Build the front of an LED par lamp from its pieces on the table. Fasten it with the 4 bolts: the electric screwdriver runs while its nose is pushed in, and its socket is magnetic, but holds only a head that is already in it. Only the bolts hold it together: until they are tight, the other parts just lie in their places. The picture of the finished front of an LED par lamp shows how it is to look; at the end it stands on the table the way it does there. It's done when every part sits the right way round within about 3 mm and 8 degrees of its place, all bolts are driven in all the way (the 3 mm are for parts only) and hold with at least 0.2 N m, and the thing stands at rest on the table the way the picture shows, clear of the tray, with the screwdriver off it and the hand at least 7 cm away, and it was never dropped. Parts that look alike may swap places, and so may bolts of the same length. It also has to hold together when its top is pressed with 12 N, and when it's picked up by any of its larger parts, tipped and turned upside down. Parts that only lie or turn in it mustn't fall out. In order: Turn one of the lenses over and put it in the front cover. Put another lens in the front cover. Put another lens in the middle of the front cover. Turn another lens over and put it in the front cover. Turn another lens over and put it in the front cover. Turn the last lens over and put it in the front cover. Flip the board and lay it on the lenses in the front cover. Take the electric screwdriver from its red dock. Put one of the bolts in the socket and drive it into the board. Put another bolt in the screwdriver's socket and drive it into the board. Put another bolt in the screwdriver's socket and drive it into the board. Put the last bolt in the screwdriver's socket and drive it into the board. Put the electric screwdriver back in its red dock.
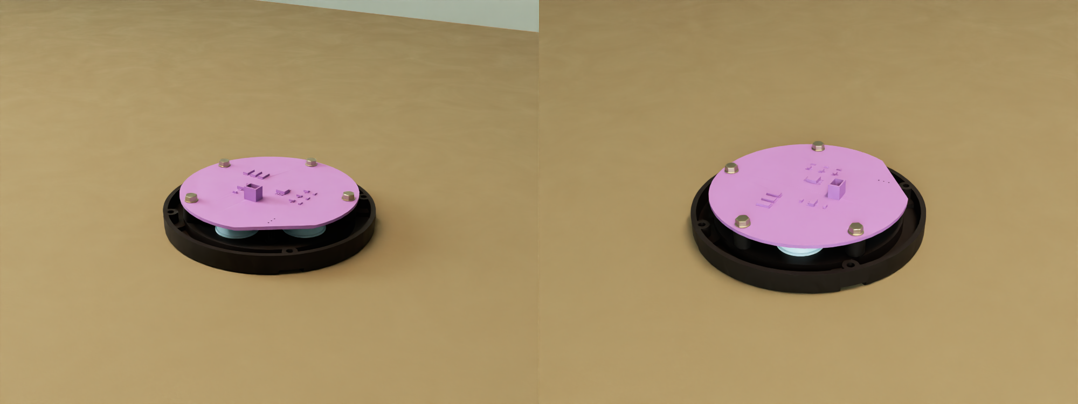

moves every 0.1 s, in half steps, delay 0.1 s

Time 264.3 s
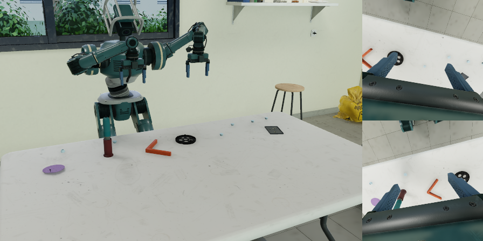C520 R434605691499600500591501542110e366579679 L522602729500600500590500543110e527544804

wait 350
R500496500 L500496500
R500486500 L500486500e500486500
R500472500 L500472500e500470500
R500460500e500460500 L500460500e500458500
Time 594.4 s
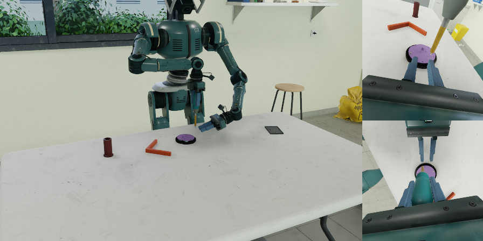C520 R515630681500600500548500412033e443574670 L524664677410536475473499596023e586611757

R439530505500466500500 L447514481504500480500
R463528505500466500500 L458518486502500486500
R480526502500468500500 L468520489501500490500
R494518500499468502500 L481522494
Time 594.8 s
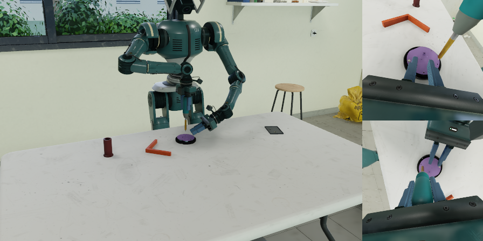C520 R504637682500600500568500427033e430575672 L513667673415548477473500596023e582610751

R498510499499466502500 L487520496
R502504501500466500500 L492520499
R500500500500468500500 L496518499
R500498500500468500500 L498514499
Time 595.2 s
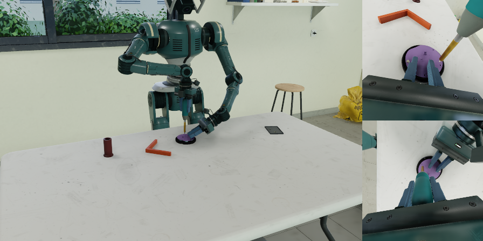C520 R503639681500600500584500446033e430575672 L510671672416549477473500596023e578611749

R500498500500468500500 L501516503
R500500500500468500500
R501498498500468500500
R501498498502480501500
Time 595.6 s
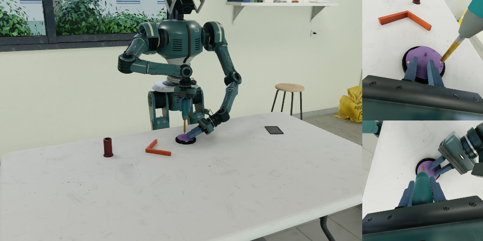C520 R503639682500600500595500468033e430574672 L510671672415547476473500596023e576611748

hold
R500498500500498500500
hold
Re496510505 Le490506505
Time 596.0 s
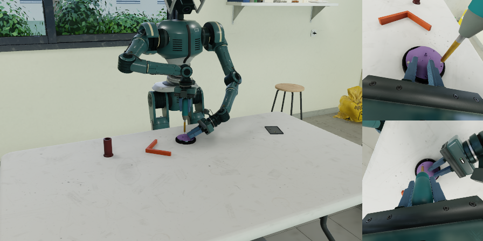C520 R503639681499600500597501475033e430573671 L510671672415547476473500596023e576611748

hold
hold
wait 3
R500500500
R503504503
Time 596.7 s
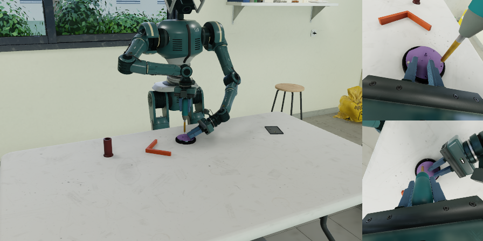C520 R503639681499600500597501475033e430575672 L510671672415547476473500596023e575611749

R504506506
R504504506
R503502503
R501502503
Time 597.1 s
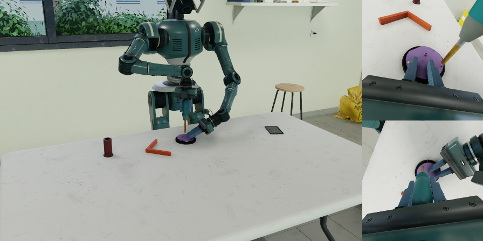C520 R504640682499600500597501475033e431576672 L510671672415547476473500596023e575611749

R502502501
R502504501
R501504498
R501506498
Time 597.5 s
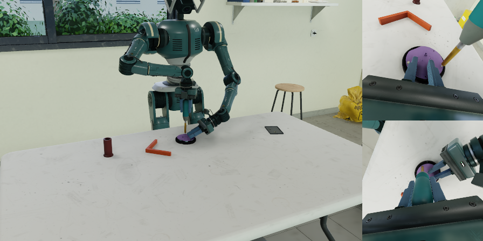C520 R504641683499600500597501475033e431576672 L510671672415547476473500596023e575611749

R501504498
R500502500
hold
hold
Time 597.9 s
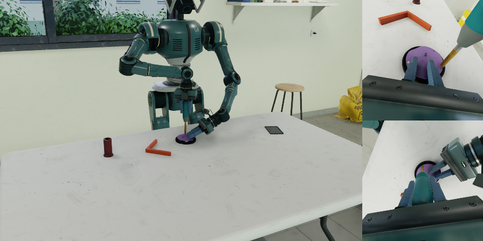C520 R504642683499600500597501475033e431577672 L510671672415547476473500596023e575611749

hold
Re497508503
hold
hold
R501500498
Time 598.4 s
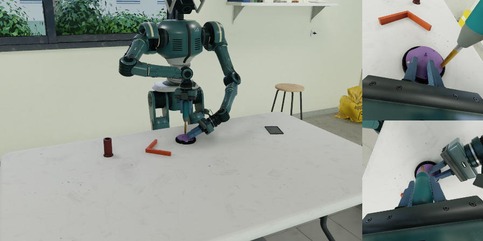C520 R504642683499600500597500475033e431578673 L510671672415547476473500596023e575612749

R501504498
R500508500
R500512500
R500512500 L503516503
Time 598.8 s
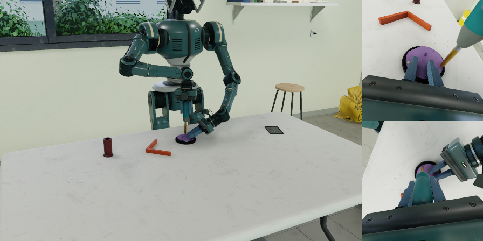C520 R504643683499600500597501475033e431578673 L510671672415547476473500596023e575611749

hold
R498510499
hold
hold
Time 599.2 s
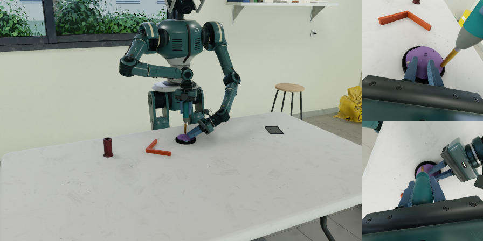C520 R504643683499600500597501475033e431578673 L510671672415547476473500596023e575611749

hold
hold
hold
R501510498
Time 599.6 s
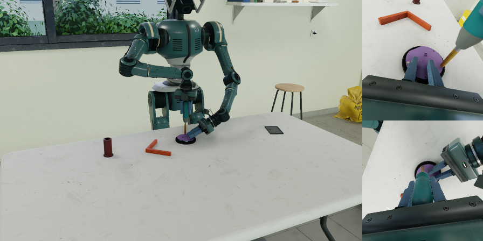C520 R504643683499600500597501475033e431578673 L510671672415547476473500596023e575611749

hold
hold
hold
hold
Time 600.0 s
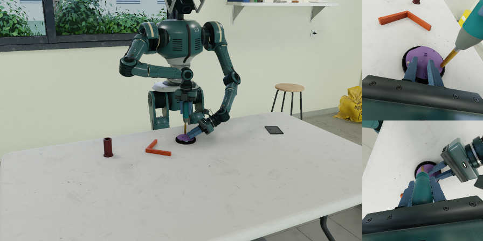C520 R504644683499600500597501475033e432578673 L510671672415547476473500596023e575611749

R498510499
hold
hold
hold
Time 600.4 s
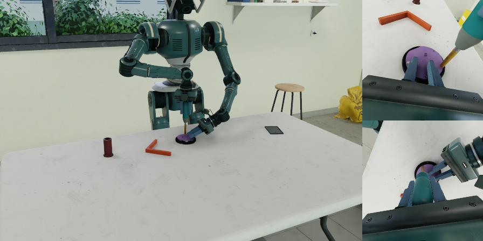C520 R504644683499600500597501475033e431578673 L510671672415547476473500596023e575611749

hold
R500510500
hold
hold
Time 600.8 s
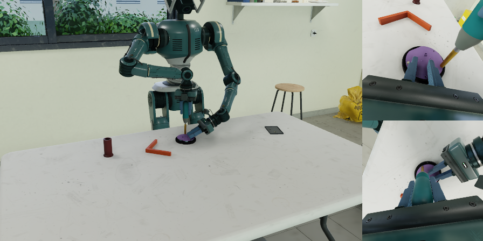C520 R504644683499600500597501475033e431578673 L510671672415547476473500596023e575611749

hold
hold
R499510497
hold
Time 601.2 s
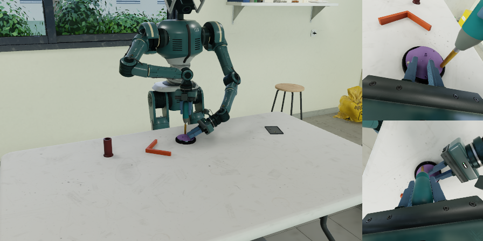C520 R504644683499600500597501475033e432578673 L510671672415547476473500596023e575611749

hold
R500510500
hold
hold
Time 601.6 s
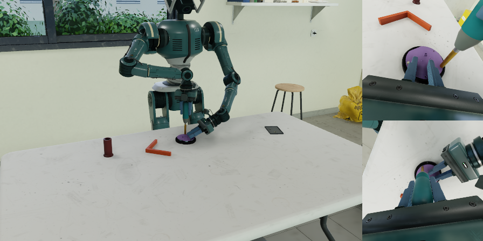C520 R504644683499600500597501475033e431579673 L510671672415547476473500596023e575611749

hold
hold
hold
hold
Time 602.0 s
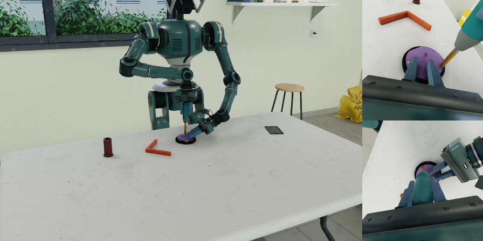C520 R504644683499600500597501475033e432579673 L510671672415547476473500596023e575611749

hold
hold
hold
Re492524510
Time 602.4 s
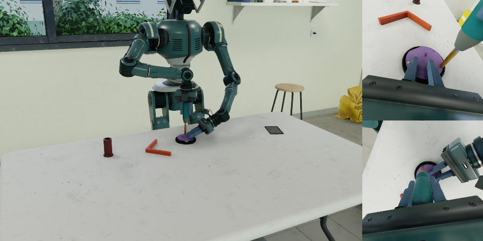C520 R504644683499600500597501475033e432579673 L510671672415547476473500596023e575611749

hold
hold
hold
hold
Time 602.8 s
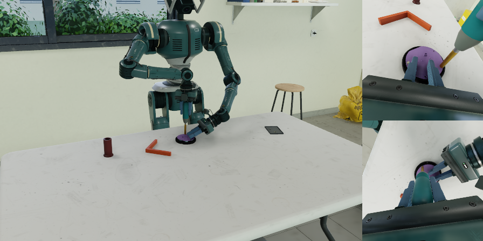C520 R504644683499600500597501475033e431581674 L510671672415547476473500596023e575612749

hold
hold
hold
hold
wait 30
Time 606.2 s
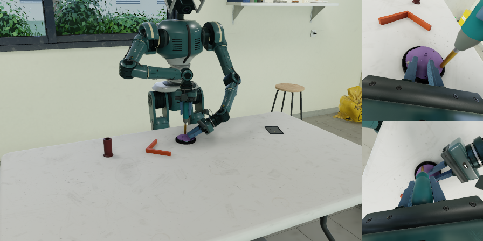C520 R504644683499600500597501475033e431581674 L510671672415547476473500596023e575612749

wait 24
R500506500
R500502500
R500496500
R500490500
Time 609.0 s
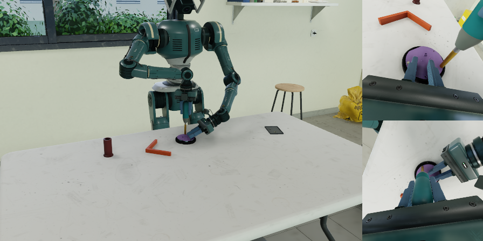C520 R504644683499600500597501475033e431581674 L510671672415547476473500596023e575612749

R500482500 L503514503
R500470500 L504508506
R501470498 L504498506
R501476498 L509484505
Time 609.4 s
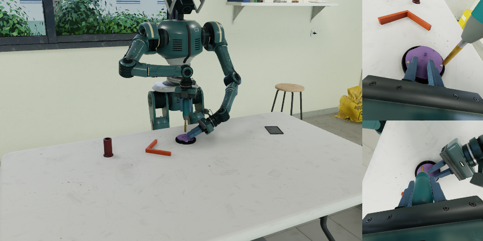C520 R504639683499600500597501475033e431580674 L510671672416548476473500596023e576612749

R500482500 L515470505
R500490500 L533466509501500498500
R502496501 L547468511501502496500
L566476515499504489500
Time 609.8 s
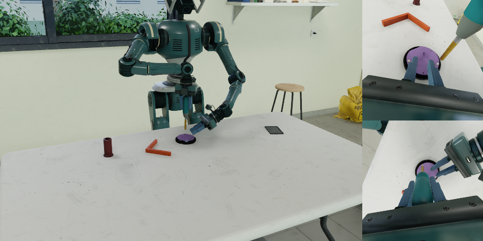C520 R504636683499600500597501475033e431578673 L515665674416550477473500596023e582610752

L583488523499504483500
L594498527501506479500
L601504527502506475500
L601506525500506473500
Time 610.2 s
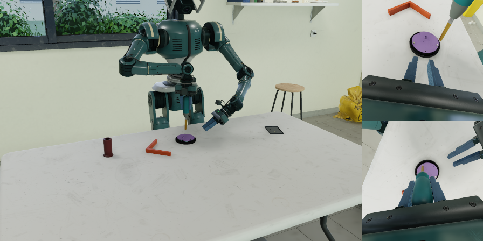C520 R505636683499600500597501475033e431578673 L533663678423560479477503597023e595604756

L605510526501508471500
L605512526500508473500
L605508526500508473486
L605508526502508473500
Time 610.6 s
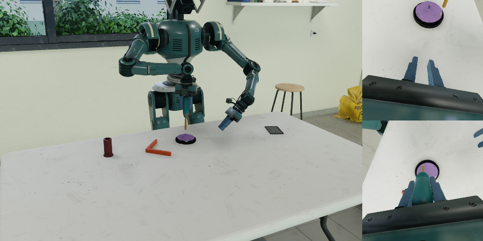C520 R505636683499600500597501475033e431578673 L556665684436575483483508598023e606597761

L605508526502506473500
L605508528503506472500
L606506530503508472500
L606506528502510473500
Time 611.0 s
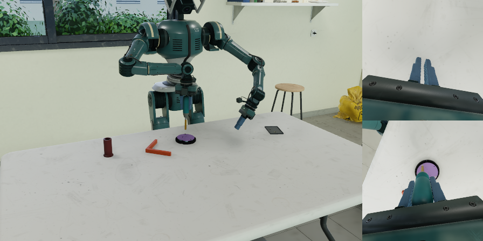C520 R505636683499600500597501475033e431578673 L579666689453587487490509599009e612591765

L607504527504510474500
L609504527505510472500
L609506527505510472500
L607508527505510472500
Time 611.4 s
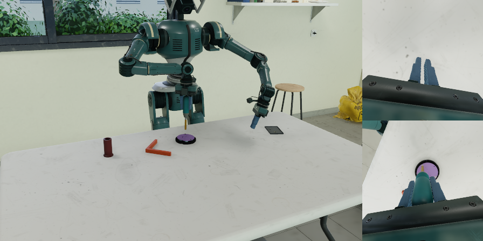C520 R505636683499600500597501475033e431578673 L603667695470595492499508600009e617585768

L610506525505508472500
L605506526506508475500
L599506526506508475500
L584510521503508478500
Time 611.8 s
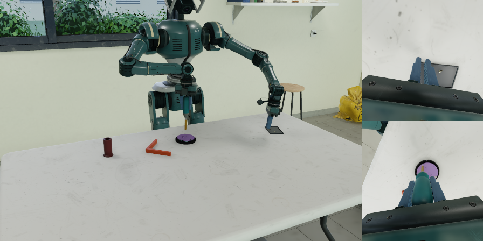C520 R505636683499600500597501475033e431578673 L626668701489599498507503600009e618582769

L564516517501506484500
L539516511502504488500
L518514504
L504510499
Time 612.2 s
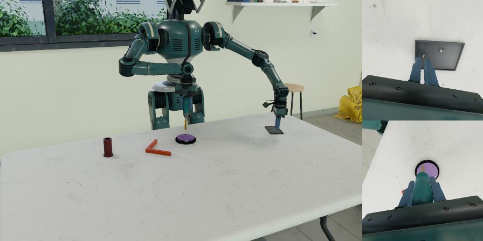C520 R505636683499600500597501475033e431578673 L638671704500600499511501599009e618582768

L500504500
hold
hold
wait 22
L500506500
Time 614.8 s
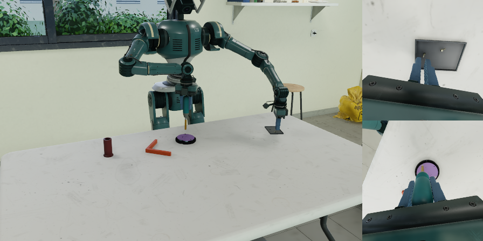C520 R505636683499600500597501475033e431578673 L638672704500600499511501599009e618582768

L502514501
L499520502
L500520500
L500516500
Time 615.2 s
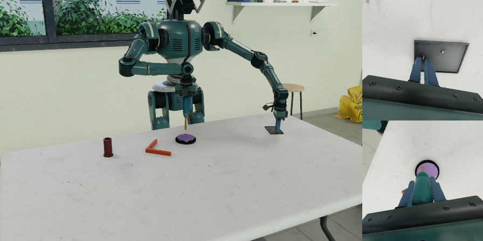C520 R505636683499600500597501475033e431578673 L638675704500600500511500599009e617584767

L500510500500500500491
hold
hold
hold
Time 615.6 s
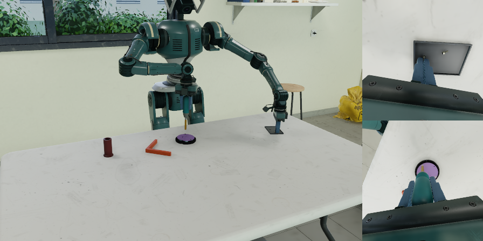C520 R505636683499600500597501475033e431578673 L638676704500600500511500599002e616585766

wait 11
L500498500
L499492502
L496482501499500502500
L486472498498498506500
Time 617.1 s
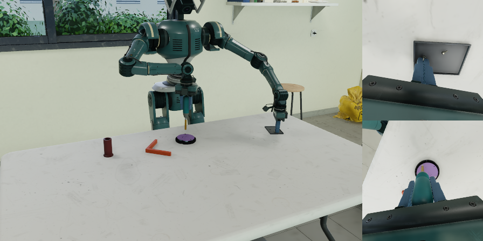C520 R505636683499600500597501475033e431578673 L638675704500600500511500599002e616585767

L468468489498496512500
L444472484496494520500
L421480478495492528500
L404488477495492534500
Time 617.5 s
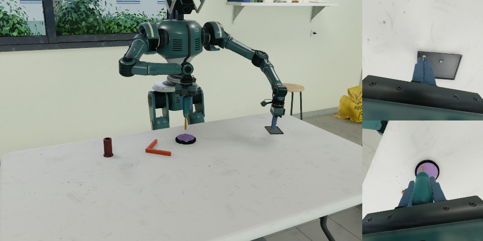C520 R505636683499600500597501475033e431578673 L629669702489599497507504600002e618582769

L394492476494490538500
L392496475493490540500
L391496473491490539500
L391494473493490540500
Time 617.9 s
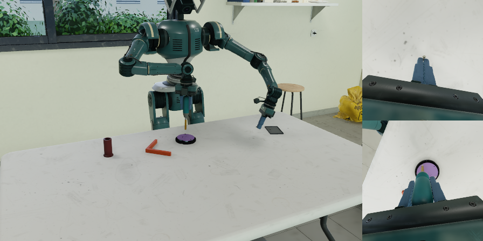C520 R505636683499600500597501475033e431578673 L606668696462592491498509600002e617586769

R504496499 L393492473493490540500
R515490494 L394492476496490539500
R531480489 L394490478496490539500
R551468485 L396488478498492539500
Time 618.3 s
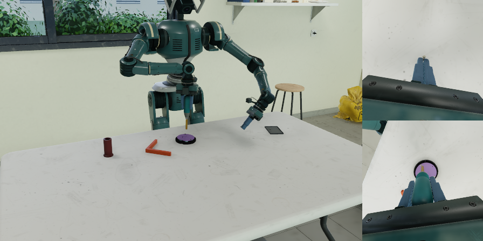C520 R507635682499600500597501475033e432578673 L583666691438577484487510599002e613593768

R568456478 L394488478497494541500
R580450476 L396488478499494542500
R576454481 L398488477500494540500
R567464488 L397490475500494540500
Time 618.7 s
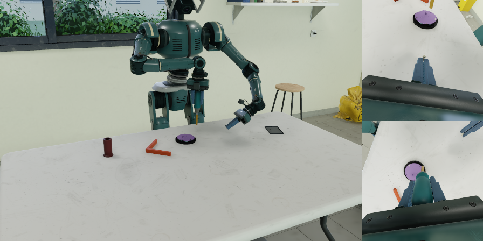C520 R522626677499600500597501475033e446575670 L560664686419555480480506598002e605601766

R547482497 L401490474498492539500
R530500504 L411490477499494535500
R516510507 L430490483499496529500
R508510507 L449494488499496521500
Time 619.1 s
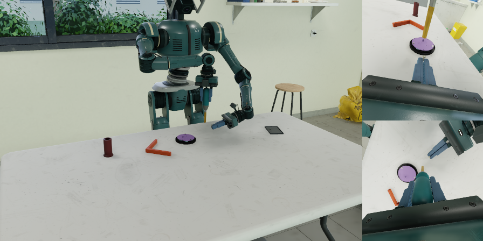C520 R531624677499600500597501475033e457573670 L540662681408530476475500597002e593609762

R504506506 L471498493501496511500
L486498498
hold
hold
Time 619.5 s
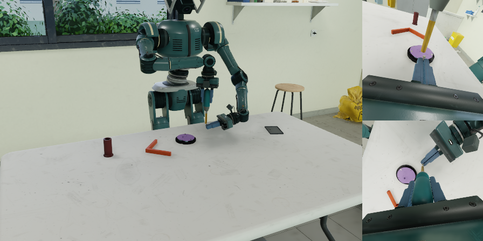C520 R532625678499600500597501475033e458574671 L534661680406524474473498596002e588612760

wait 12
R501498503
R503500505
R504502506
R504504506
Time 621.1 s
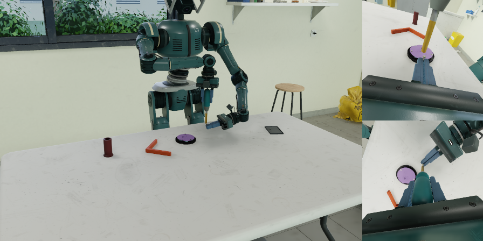C520 R532625678499600500597501475033e458574671 L534661680406524474473498596002e588612760

R504502506
R503500505
hold
hold
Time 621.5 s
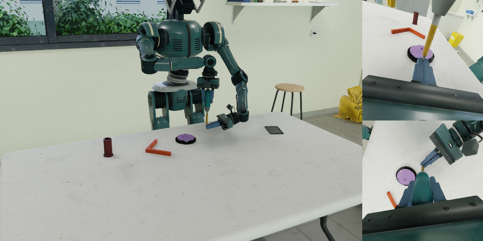C520 R533626679499600500597501475033e459574671 L534661680406524474473498596002e588612760

hold
hold
Re499492497
hold
hold
